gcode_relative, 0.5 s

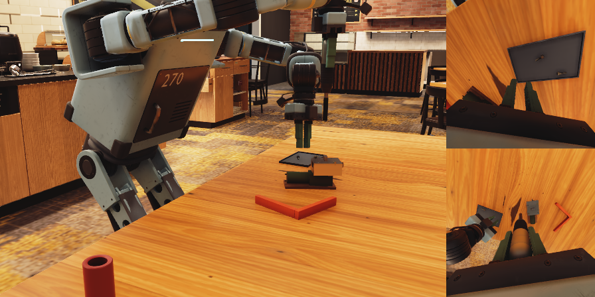R 523 59 314, -1 -1 -100, 52 -85 0, 32. L 426 172 63, 9 -20 -97, 50 86 -13, 18. Base. Camera 853 -1081 369, -48 85 -24, 87 49 -1

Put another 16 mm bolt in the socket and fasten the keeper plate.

T1 G91 G1 X0.0 Y0.0 Z0.0 A0.0 B0.0 C0.0 S0.0
T2 G91 G1 X-19.9 Y26.3 Z-0.7 A10.7 B4.0 C-32.6 S18.2
